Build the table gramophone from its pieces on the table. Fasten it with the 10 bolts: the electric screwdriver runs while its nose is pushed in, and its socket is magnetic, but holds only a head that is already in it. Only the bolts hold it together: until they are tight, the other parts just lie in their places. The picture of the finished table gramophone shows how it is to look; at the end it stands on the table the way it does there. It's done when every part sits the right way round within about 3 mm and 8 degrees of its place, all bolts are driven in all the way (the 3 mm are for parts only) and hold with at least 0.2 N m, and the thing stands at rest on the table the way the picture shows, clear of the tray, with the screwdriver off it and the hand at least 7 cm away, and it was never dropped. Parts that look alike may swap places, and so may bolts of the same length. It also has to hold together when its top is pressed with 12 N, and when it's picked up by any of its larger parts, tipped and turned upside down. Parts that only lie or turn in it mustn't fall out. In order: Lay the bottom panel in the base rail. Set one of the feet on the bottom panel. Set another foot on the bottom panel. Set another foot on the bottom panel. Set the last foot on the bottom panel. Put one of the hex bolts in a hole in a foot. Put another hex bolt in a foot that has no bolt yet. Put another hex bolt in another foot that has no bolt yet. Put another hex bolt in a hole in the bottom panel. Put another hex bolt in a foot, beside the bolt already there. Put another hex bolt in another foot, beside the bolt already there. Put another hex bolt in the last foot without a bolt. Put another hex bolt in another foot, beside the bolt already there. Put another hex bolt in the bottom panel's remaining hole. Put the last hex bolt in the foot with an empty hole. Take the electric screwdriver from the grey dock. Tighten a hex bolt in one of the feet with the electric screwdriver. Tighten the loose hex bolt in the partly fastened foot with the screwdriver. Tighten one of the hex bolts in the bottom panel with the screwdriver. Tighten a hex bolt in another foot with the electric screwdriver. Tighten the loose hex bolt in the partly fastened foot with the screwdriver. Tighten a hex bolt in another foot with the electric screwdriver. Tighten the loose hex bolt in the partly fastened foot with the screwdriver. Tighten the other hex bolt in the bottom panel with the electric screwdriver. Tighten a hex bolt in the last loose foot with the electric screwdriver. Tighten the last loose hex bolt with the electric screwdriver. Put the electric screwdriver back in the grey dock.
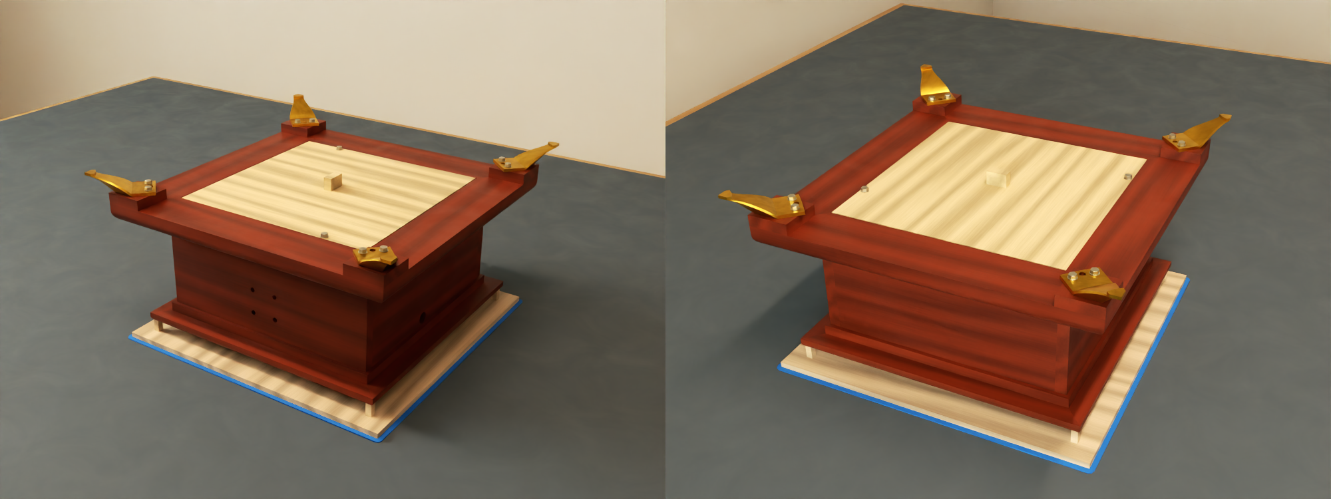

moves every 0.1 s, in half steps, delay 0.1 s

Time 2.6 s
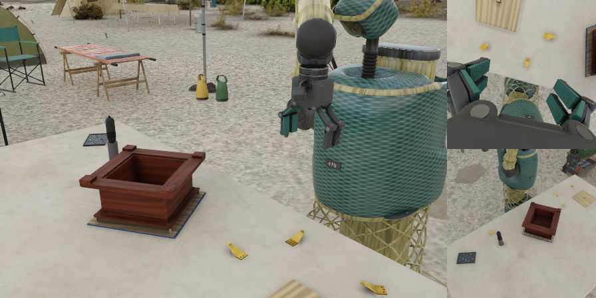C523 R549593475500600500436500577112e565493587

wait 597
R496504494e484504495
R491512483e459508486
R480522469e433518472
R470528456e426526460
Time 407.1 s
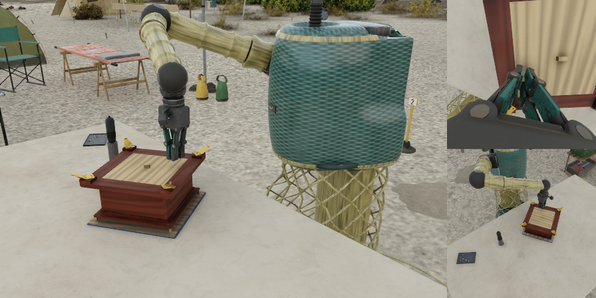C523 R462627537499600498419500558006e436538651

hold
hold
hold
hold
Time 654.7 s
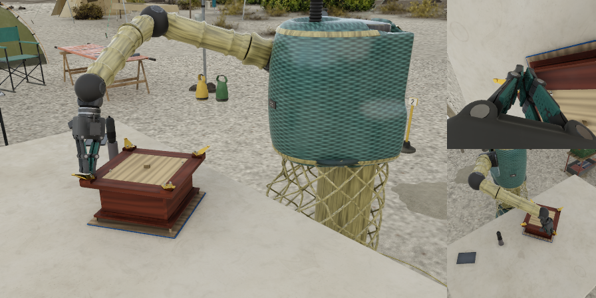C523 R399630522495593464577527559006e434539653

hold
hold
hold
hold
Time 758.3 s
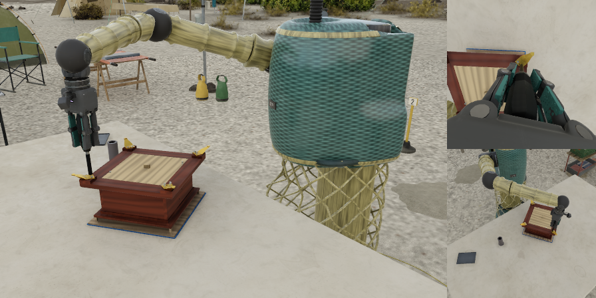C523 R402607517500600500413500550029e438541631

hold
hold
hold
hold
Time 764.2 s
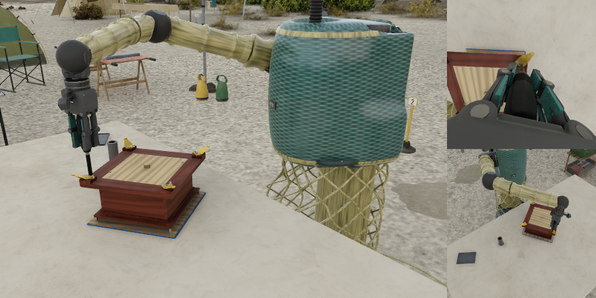C523 R402607517500600499413500550029e438542631

R502490502
R502486500
R502480500
R502480500
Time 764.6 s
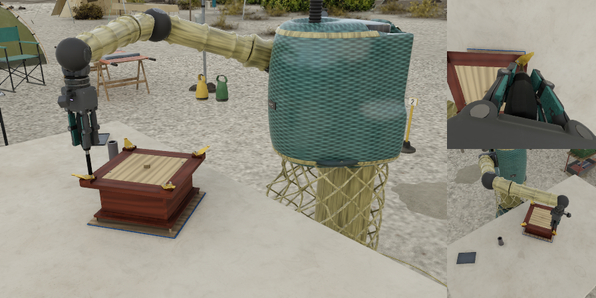C523 R402605517500600499413501550029e438540632

R502480498
R504476498
R522476491e504492498
R547486482
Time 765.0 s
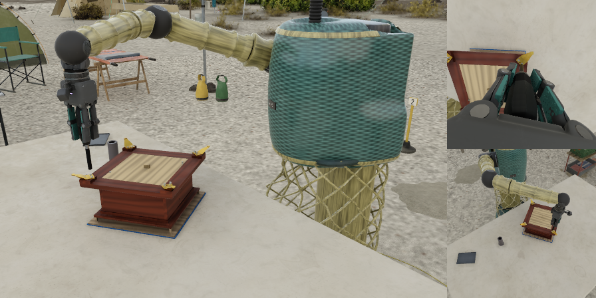C523 R403601517500600499413501550029e439538632

R569494476
R584496470e511484487
R592496469
R592496467
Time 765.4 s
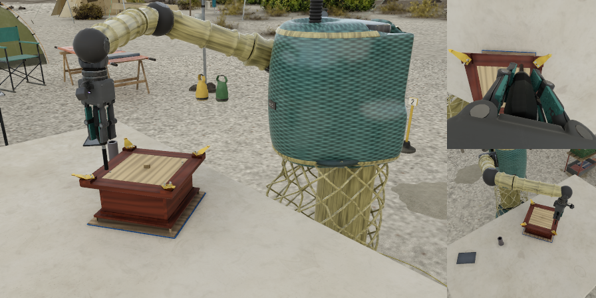C523 R419600511500600499413500550029e441535630

R592494465e515486473
R594498465
R594500467
R592500469e520490469
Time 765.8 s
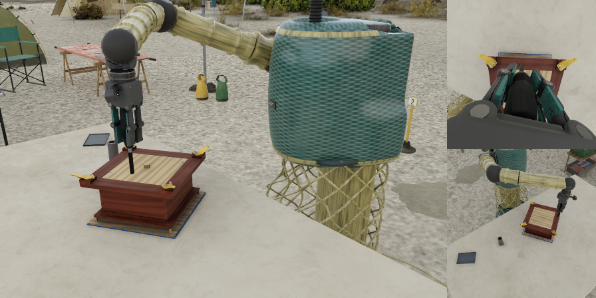C523 R439600503500600499413500550029e444532624

R582498472
R567504477
R549506485
R533512490e503508488
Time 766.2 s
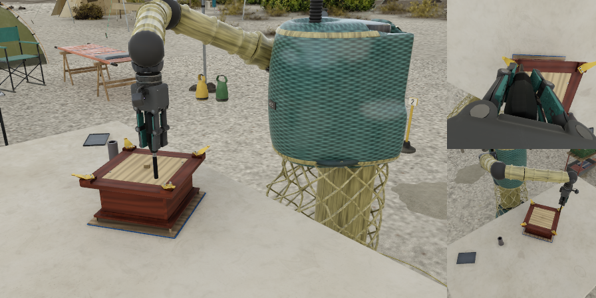C523 R455600497500600499413500550029e449529617

R516508495
hold
hold
hold
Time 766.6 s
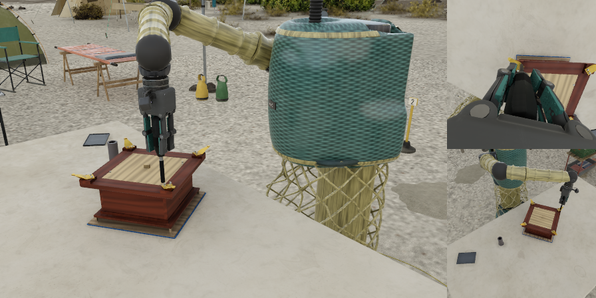C523 R458602496500600499413500550029e449530615

hold
hold
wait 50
R504502508
R507508516
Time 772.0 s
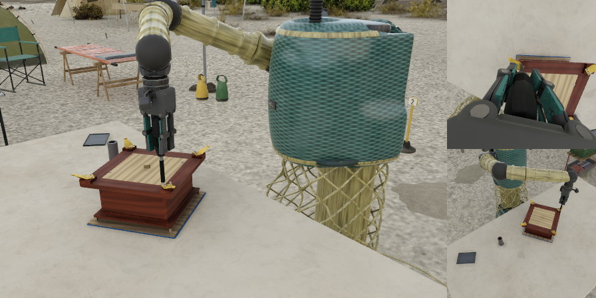C523 R458602496500600499413500550029e449530615

R507508514
R504506506
R502504500
R500504500
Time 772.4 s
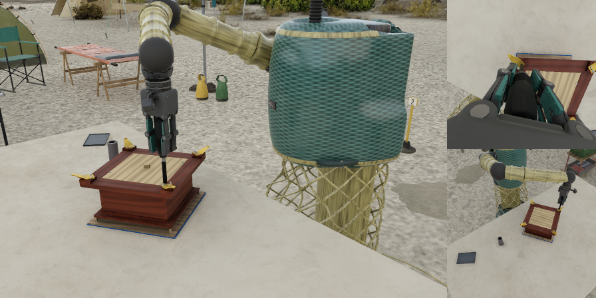C523 R459604498500600499413500550029e448530617

R500502500
hold
R498504498
hold
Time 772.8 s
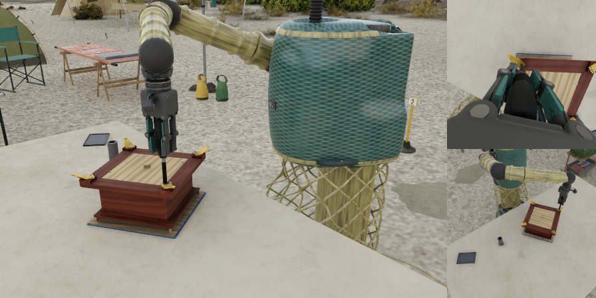C523 R459604498500600499413501550029e448530617

R498504500
R496504500
R498506500
R500508500
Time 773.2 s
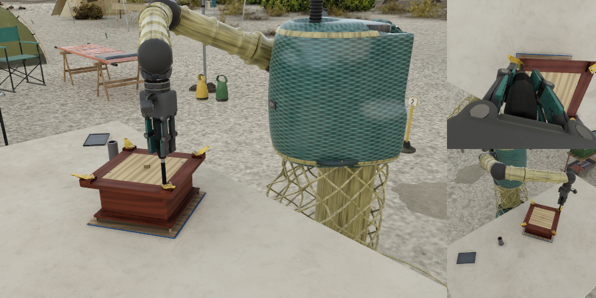C523 R458605498500600499413501550029e448530617

R500510500
R500512500
R500514500
R500514500
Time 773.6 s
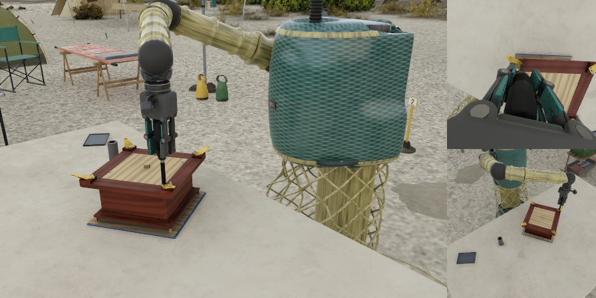C523 R458606498499600499413500550029e448530617

R502514500
hold
R500514500
R500514500
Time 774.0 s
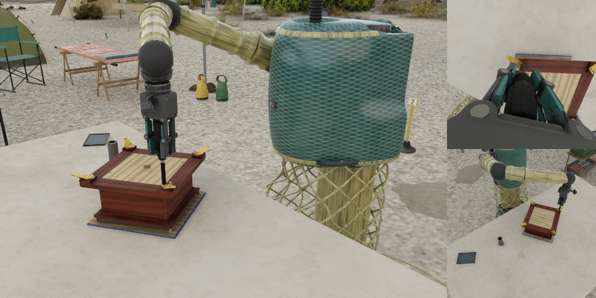C523 R458606498500600499413500550029e448530617

hold
hold
hold
R500510498
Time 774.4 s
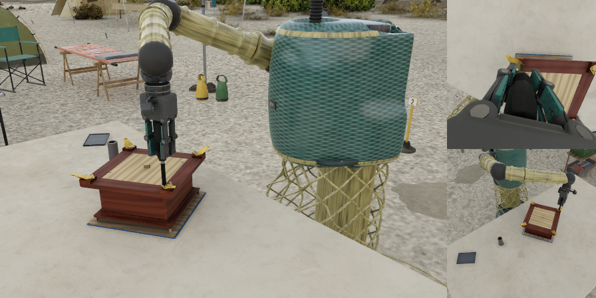C523 R458606498500600499413500550029e448530617

hold
hold
R500510500
hold
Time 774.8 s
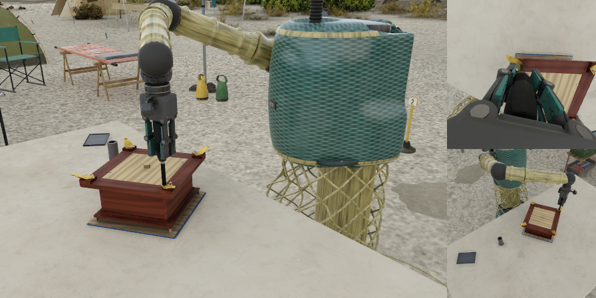C523 R458607498500600499413500550029e448531617

hold
hold
hold
hold
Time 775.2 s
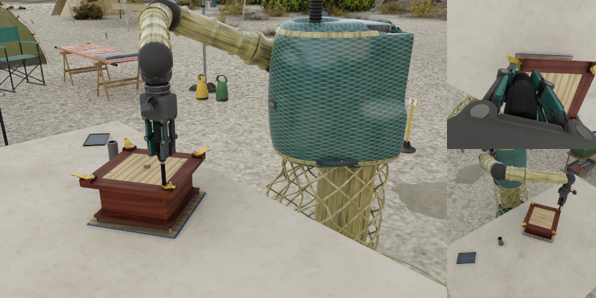C523 R458607498500600499413500550029e448531617

R500510500
hold
hold
hold
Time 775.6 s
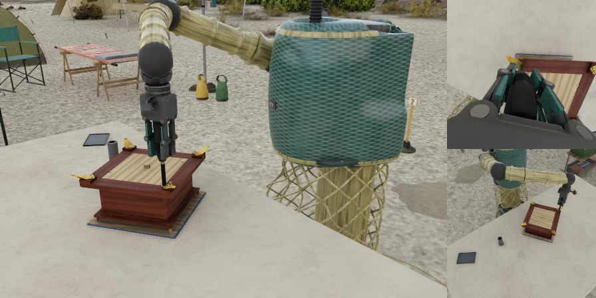C523 R458607498500600499413500550029e448531617

R500510498
hold
hold
hold
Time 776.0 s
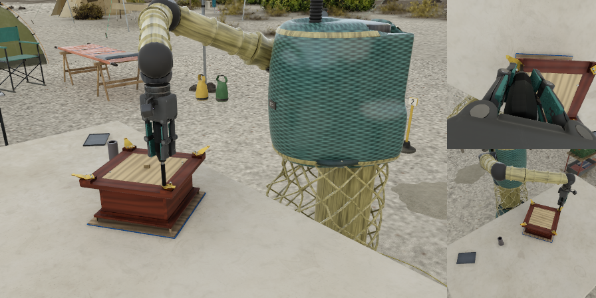C523 R458607498500600499413500550029e448531617

hold
hold
R500510500
hold
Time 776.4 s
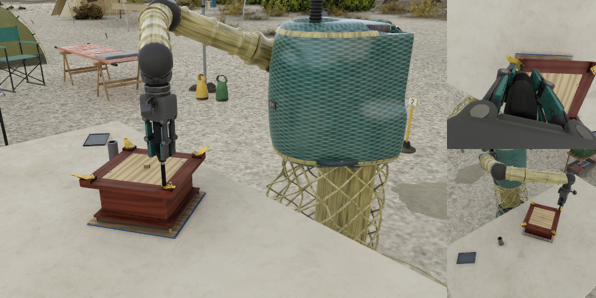C523 R458607498500600499413500550029e448531617

Re494512502
R500510500
hold
hold
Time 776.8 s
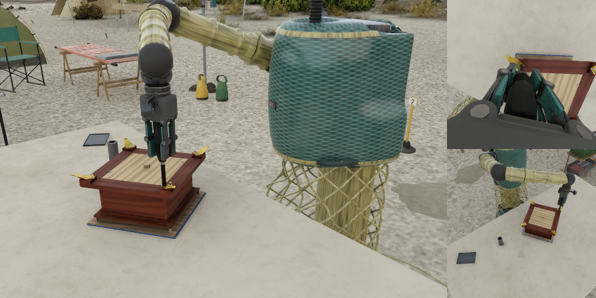C523 R458607498500600499413500550029e448532617

R500510500
hold
hold
hold
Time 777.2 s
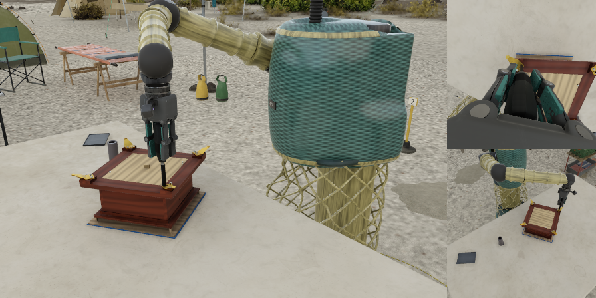C523 R458607498500600499413500550029e447532617

hold
hold
hold
R500510500
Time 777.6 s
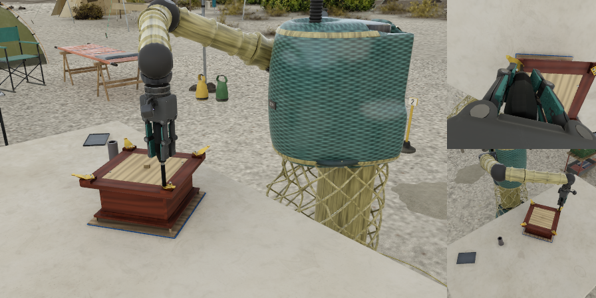C523 R458607498500600499413500549029e447532617

hold
hold
hold
hold
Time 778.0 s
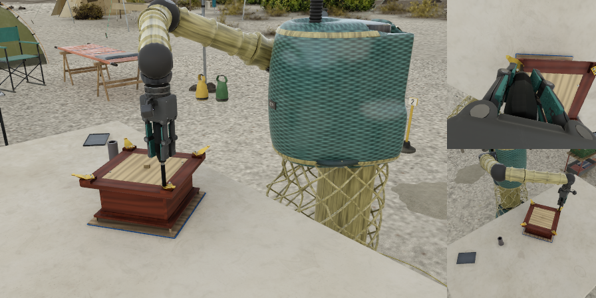C523 R458607498500600499413501550029e447532617

hold
hold
hold
hold
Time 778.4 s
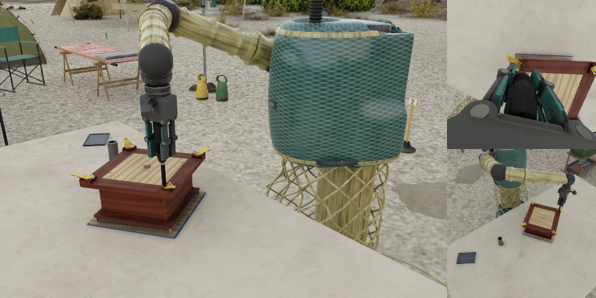C523 R458607498500600499413500550029e447532617

hold
hold
hold
hold
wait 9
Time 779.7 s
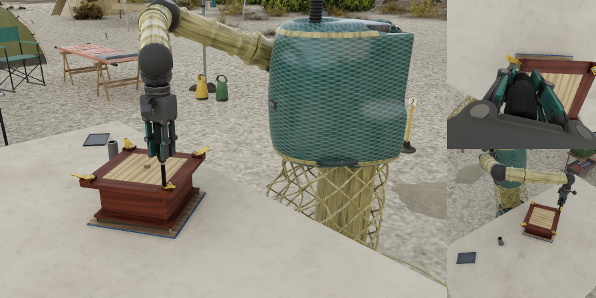C523 R458607498500600499413500550029e447532617

hold
hold
hold
hold
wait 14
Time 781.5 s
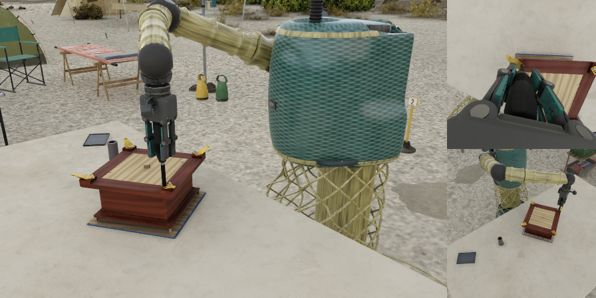C523 R458607498500600499413500550029e447532617

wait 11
R500506500
R500498500
R500490500
R502486500
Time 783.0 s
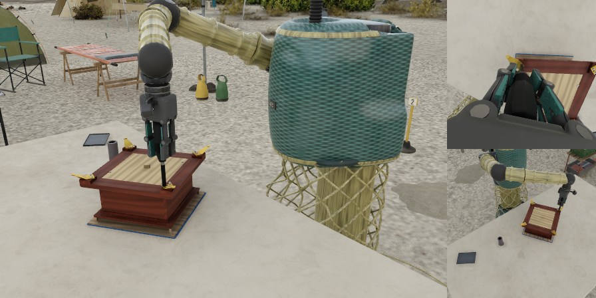C523 R458607498500600499413501550029e448531617

R502482500
R502480500
R504488502
R510496505
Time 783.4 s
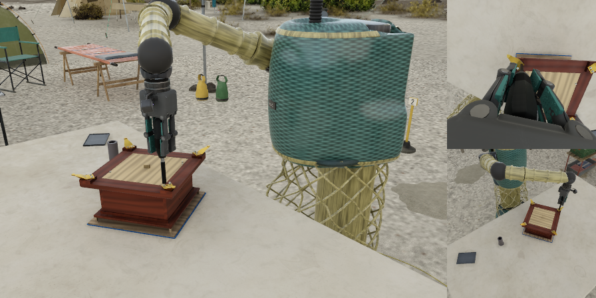C523 R458604498500600499413500550029e448530617

R516500509e498500506
R517500511
R512500507
R506500502
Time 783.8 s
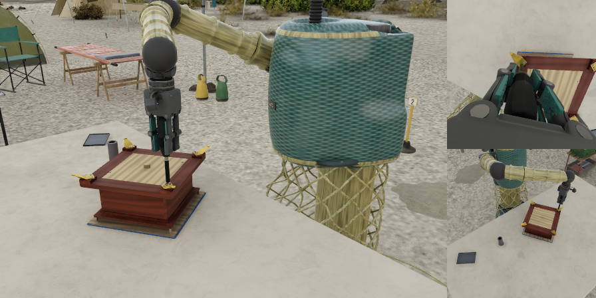C523 R461604500500600499413500550029e448529619

R502504500
R502504500
R502506500
R502508500
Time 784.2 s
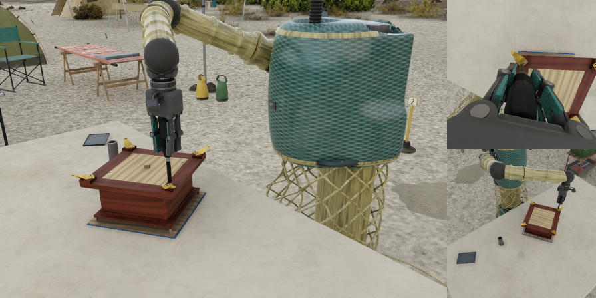C523 R462605500500600499413500550029e448529619

R500510500
R500514500
R500514500
R500514500
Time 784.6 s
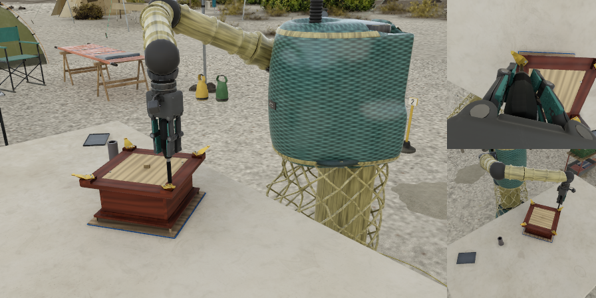C523 R462606500500600499413500550029e448529618

hold
hold
hold
R500510500
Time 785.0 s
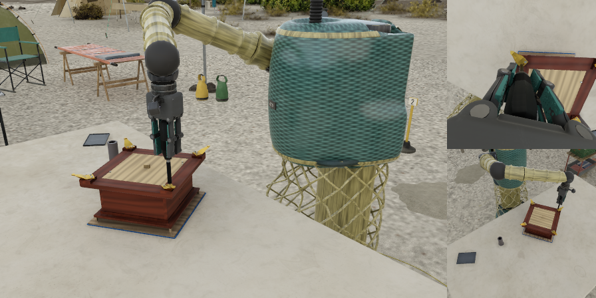C523 R462606500500600499413500550029e448529618

hold
hold
hold
R498510498
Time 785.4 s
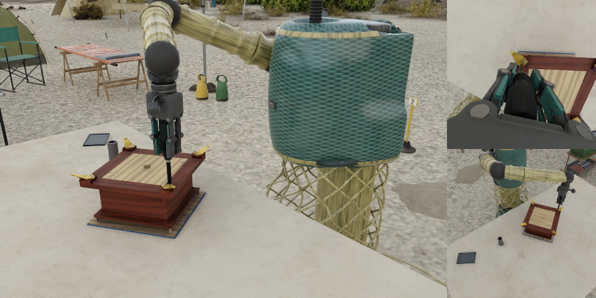C523 R462606500500600499413500550029e448529618

hold
hold
R500510500
hold
